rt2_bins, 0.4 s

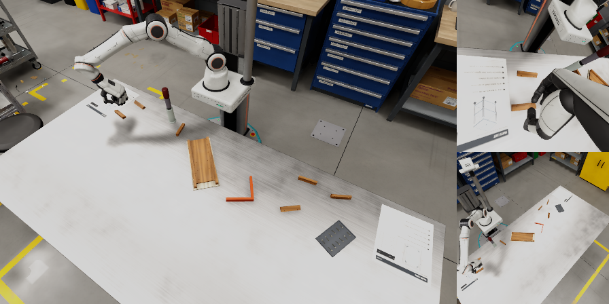R 505 -431 842, 21 -19 -96, -69 67 -28, 6, tips 24 44 153, 26 81 155, 9 62 102, -14 57 92, -30 56 82. Base. Camera 1157 757 1847, -53 -33 -78, -52 86 0

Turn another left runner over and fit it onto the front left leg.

0 130 128 124 106 166 163 251 127 128 130 127 134 130 128 128 130 128 128 130 128 128 129 128 128 128
